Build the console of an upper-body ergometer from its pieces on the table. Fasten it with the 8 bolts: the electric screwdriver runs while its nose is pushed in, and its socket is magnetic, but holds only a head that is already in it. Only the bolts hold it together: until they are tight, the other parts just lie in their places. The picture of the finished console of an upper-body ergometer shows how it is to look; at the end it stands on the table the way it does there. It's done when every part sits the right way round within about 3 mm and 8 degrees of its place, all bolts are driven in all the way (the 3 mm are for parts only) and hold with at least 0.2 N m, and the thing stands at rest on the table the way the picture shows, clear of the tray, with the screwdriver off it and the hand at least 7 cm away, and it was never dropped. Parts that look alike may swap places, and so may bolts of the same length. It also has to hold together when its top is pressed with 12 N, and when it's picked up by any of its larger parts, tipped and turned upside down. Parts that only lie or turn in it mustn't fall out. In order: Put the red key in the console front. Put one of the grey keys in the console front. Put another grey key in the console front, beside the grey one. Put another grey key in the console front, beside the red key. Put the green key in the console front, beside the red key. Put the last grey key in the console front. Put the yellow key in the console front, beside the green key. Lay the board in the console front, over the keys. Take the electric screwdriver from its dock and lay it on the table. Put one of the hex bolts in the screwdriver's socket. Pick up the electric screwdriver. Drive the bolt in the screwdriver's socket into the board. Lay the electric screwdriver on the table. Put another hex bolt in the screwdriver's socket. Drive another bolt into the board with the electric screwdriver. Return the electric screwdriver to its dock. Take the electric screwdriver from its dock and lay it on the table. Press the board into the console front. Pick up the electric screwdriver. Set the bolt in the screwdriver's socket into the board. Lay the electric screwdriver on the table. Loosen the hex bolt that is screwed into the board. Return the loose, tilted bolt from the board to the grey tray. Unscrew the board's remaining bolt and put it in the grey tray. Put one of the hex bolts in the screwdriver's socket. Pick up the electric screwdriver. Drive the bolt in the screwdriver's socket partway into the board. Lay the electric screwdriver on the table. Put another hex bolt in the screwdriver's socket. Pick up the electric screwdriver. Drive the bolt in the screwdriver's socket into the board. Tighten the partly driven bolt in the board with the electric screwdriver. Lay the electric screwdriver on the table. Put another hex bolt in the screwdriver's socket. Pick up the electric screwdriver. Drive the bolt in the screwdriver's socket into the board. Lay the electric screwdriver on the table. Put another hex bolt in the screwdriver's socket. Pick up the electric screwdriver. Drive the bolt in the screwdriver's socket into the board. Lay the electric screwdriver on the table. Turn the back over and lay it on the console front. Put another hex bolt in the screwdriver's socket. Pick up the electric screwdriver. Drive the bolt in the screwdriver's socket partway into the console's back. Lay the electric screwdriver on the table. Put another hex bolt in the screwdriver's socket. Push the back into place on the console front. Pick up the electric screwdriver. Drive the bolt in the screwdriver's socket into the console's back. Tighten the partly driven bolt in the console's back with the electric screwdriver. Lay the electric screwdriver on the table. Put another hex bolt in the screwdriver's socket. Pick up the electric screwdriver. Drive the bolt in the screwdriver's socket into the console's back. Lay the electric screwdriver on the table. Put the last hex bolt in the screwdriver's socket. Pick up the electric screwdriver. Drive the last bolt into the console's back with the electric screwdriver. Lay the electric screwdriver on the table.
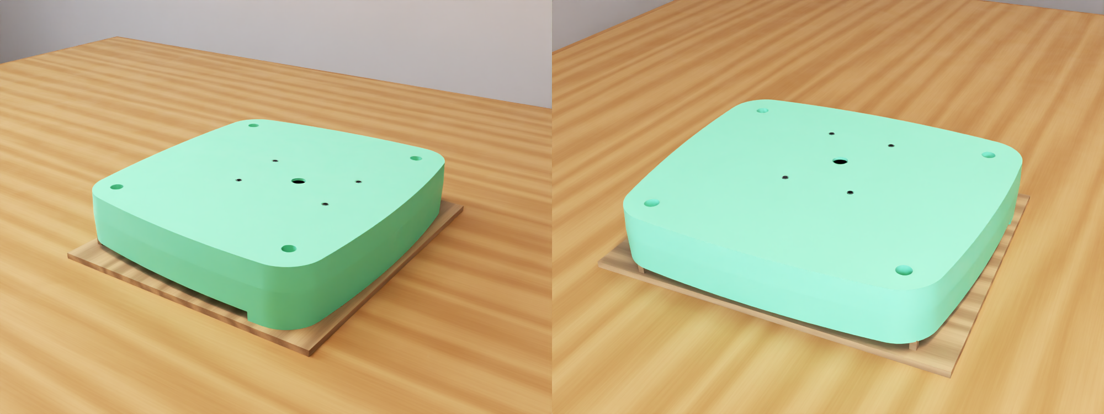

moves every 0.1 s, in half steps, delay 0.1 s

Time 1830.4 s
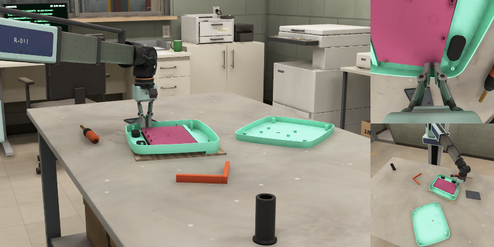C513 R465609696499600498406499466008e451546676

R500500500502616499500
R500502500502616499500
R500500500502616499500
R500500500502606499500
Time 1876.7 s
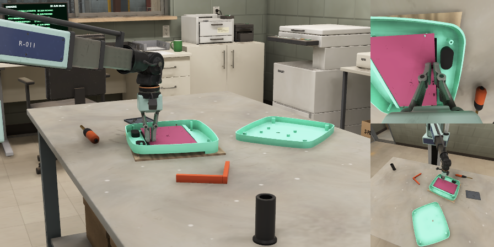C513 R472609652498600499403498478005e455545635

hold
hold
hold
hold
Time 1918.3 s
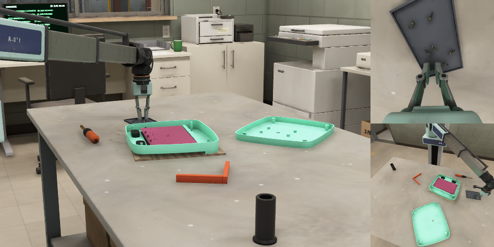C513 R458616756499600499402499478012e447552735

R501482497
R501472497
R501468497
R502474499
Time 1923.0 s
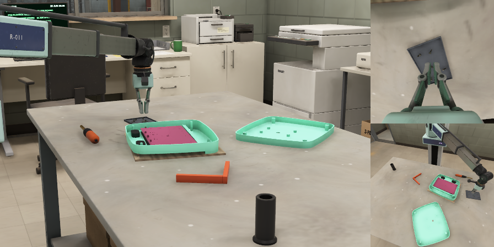C513 R460605735499600499402499478005e449543717

R516492369
R514492372498500501494
R513494375
R510494382
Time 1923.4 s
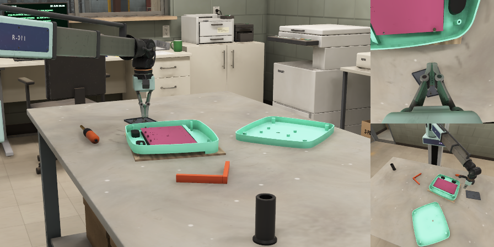C513 R463604713499600499402499478000e450542695

R508496405
R506496433
R503498464
hold
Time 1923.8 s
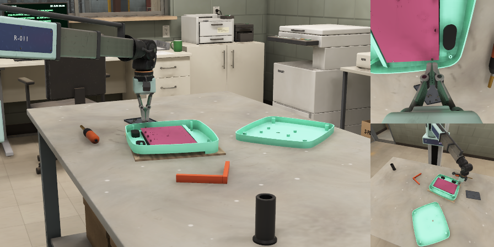C513 R464603697499600499402498478000e451541678

R500500496
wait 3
R500502500
R500510500
R500518500
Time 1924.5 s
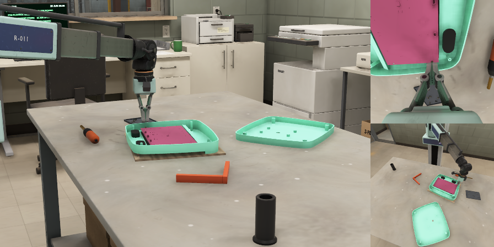C513 R464603696499600499402498478000e451541676

R500524500
R500524500
R500518500
hold
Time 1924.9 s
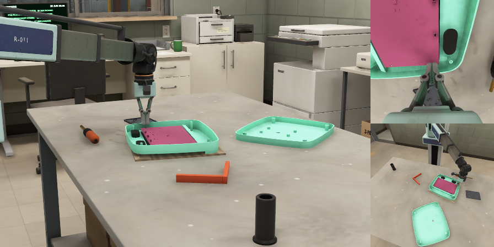C513 R464607696499600499402498478000e451544676

hold
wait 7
R500502500
hold
R499504498
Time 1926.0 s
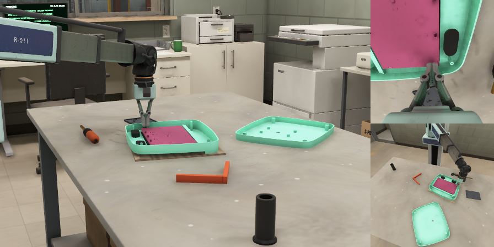C513 R464608696499600499402498478000e451545676

hold
R500504500
R500504500
hold
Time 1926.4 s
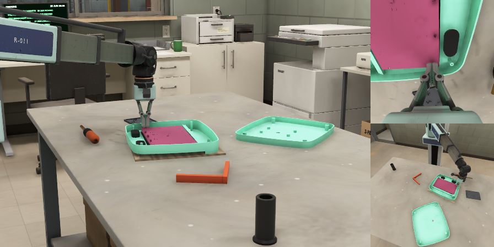C513 R464608696499600499402498478000e451545676

R500504500
hold
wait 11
R500498500
R500496500
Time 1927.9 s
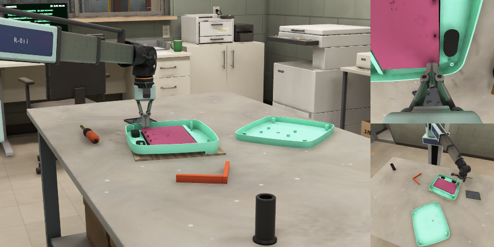C513 R464609696499600499402498478000e451545676

R500494500
hold
hold
R500502500
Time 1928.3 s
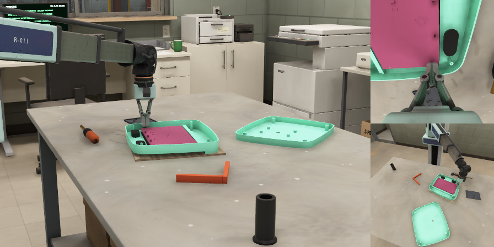C513 R464608696499600499402498478000e451544676

hold
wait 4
R502500493
R503498481
R505498474
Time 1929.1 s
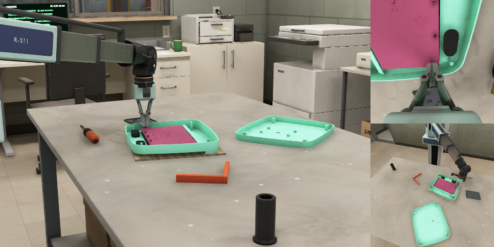C513 R464608695499600499402498478000e451545676

R507498474
R506498483
hold
R501500497
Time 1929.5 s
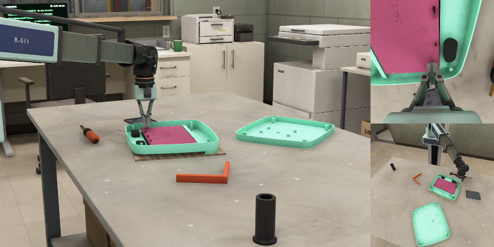C513 R465608691499600499402498478000e452544672

hold
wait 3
R500504500
R500506500500498500500
R500506500
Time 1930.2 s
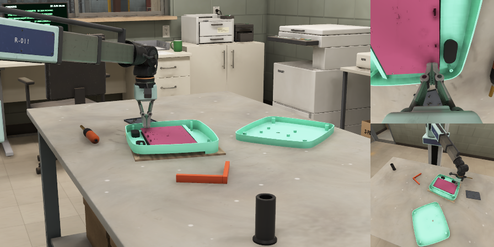C513 R466608691499600499402498478000e452544672

hold
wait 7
R499502498
hold
hold
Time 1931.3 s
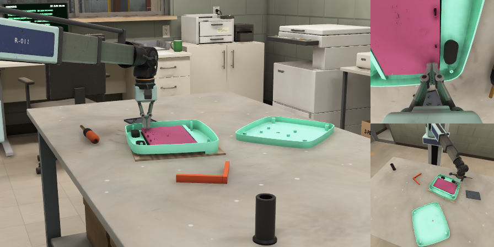C513 R466609691499600499403498477000e452545672

R498502501
R498504501
hold
R500504500
hold
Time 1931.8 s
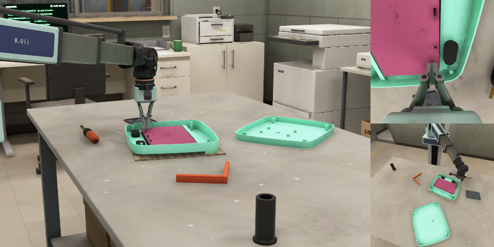C513 R465609691499600499403498477000e451546671

R502504499
hold
hold
hold
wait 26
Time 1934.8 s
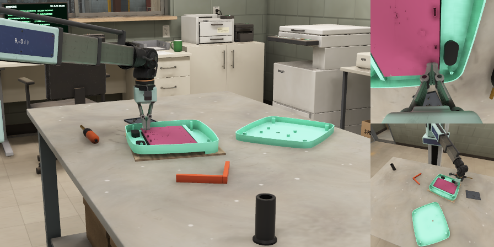C513 R465610691499600499403498477000e452546671

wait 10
R500498500
R500488500500500500509
R498486507
R496486517500500500510
R494494524
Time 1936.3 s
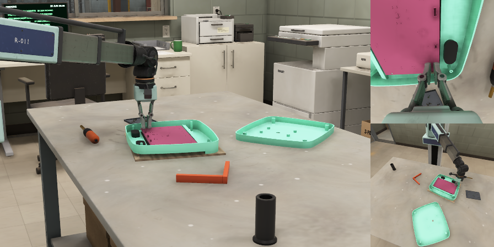C513 R465608691499600499403498477010e452545671

R496496527
R497498520
hold
R500500504
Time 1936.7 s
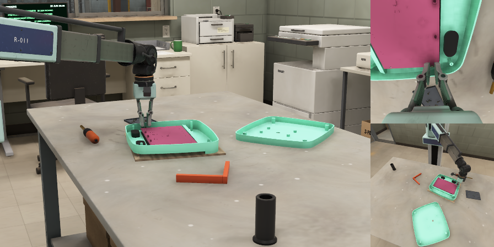C513 R465607695499600499403498477010e451544676

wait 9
R500502500
R500508500
R500510500500514500500
R500508500500550500500
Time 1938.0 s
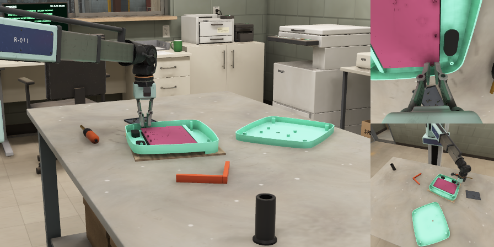C513 R465607696499600499403498477010e451544676

R500504500502584499500
R500502500502604499500
R500500500502612499500
R500500500502614499500
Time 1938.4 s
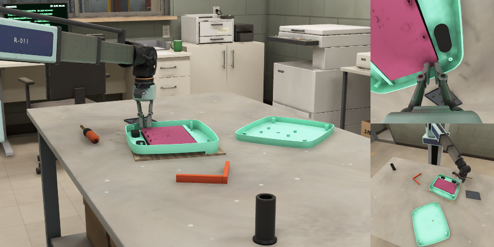C513 R464609695498600499401498517010e451545676

R500500500502614499500
R500500500502614499500
R501500502502614499500
R500500500500614500500
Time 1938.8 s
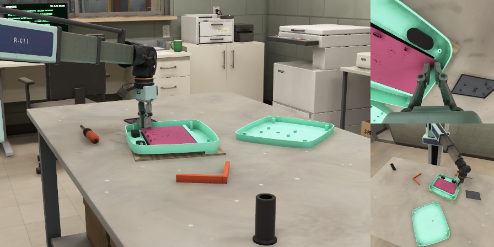C513 R463609695498600501428498569010e451545676

R500500500500614500500
R500500500502614499500
R500500500502614499500
R500500500502614499500
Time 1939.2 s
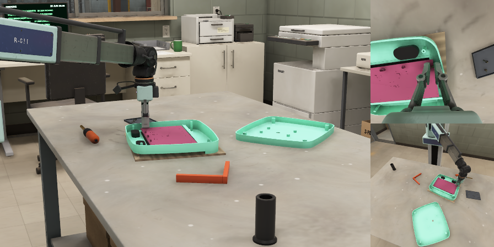C513 R462609695499600501497499600010e451545676

R500500500502614499500
R500500500502614499500
R500500500502614499500
R500500500502614499500
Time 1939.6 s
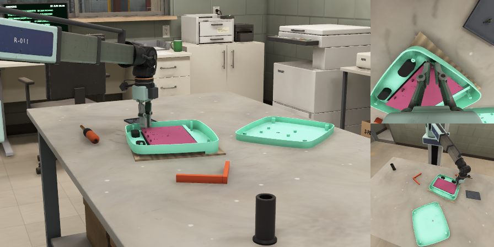C513 R462609696500600502560499580010e451545676

R500500500500600500500
R500500500500564500500
R500500500500530500500
hold
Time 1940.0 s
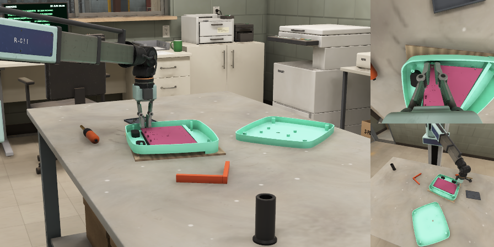C513 R462609697501600501593499536010e451545676

R500502500500502500490
hold
hold
hold
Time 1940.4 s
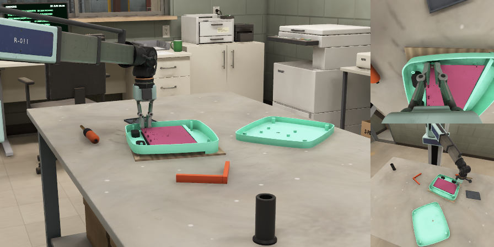C513 R462609697501600501596499529010e451546676

hold
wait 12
R500500500500498500500
R500500500500472500500
R500500500500432500500
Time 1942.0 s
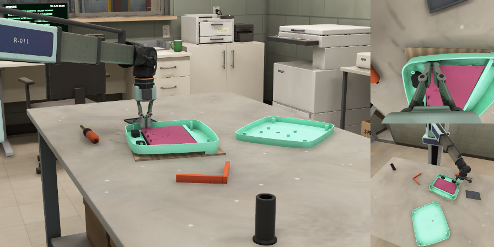C513 R462609697501600501596499529005e451546676

R502500499498400501500
R502500499498386501500
R502500499498382501500
R500500500498380501500
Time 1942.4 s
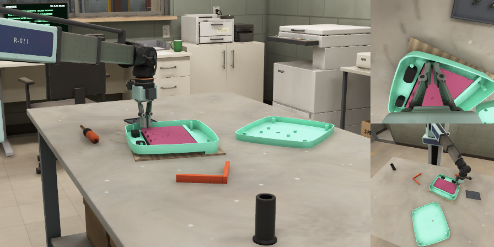C513 R462609696500600502577499564005e451546676

R500500500498380501500
R500500500498380501500
R500500500498380501500
R500500500498380501500
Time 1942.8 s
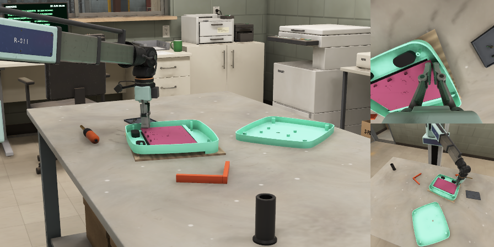C513 R462609695499600502507499600005e451546676

R500500500498380501500
R500500500498380501500
R500500500498380501500
R499502498498380501500
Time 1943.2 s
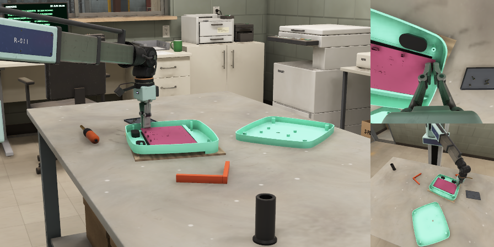C513 R463609695499600501439498580005e451546676

R499502498498380501500
R500502500496380501500
R500502500496380501500
R500502500496380501500
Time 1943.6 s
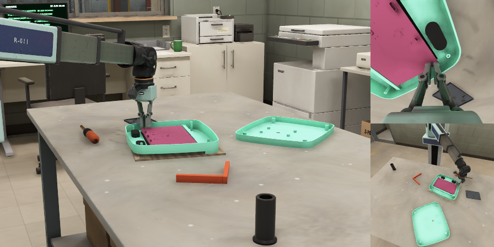C513 R464609695499600500402499520005e451546676

R502500499496380501500
R502500499496380500500
R502500499497380499500
R502500499497380499500
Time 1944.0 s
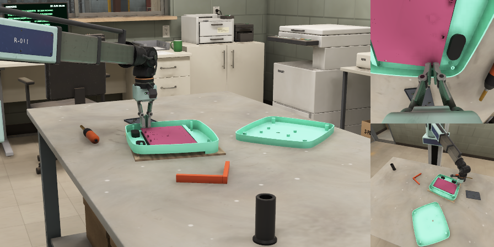C513 R465609696499600499413498451005e451546676

R502500499497380499500
R502500499498380501500
R502500499498380501500
R502500499498380501500
